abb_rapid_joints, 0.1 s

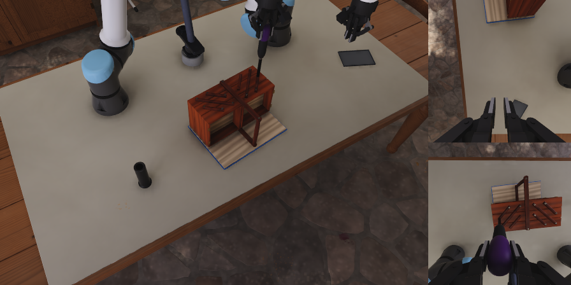R joints 45 12 70 83 90 45, 377 88 388, 0 0 -100, 0 -100 0, 34. L joints -15 -13 105 93 90 75, 477 392 322, 0 1 -100, -100 0 0, 14. Camera 1093 -509 1119, -48 27 -83, 49 87 0
T_ROB_R: MoveAbsJ [45.1,12.4,70.4,83.3,89.9,45.0], vmax, fine, tool0;
T_ROB_R: g_MoveTo 34.4;
T_ROB_L: MoveAbsJ [-14.9,-13.0,105.3,92.5,89.8,75.0], vmax, fine, tool0;
T_ROB_L: g_MoveTo 14.0;

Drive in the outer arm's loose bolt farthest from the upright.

T_ROB_R: MoveAbsJ [45.0,12.5,70.9,83.7,89.5,44.8], vmax, fine, tool0;
T_ROB_R: g_MoveTo 24.6;
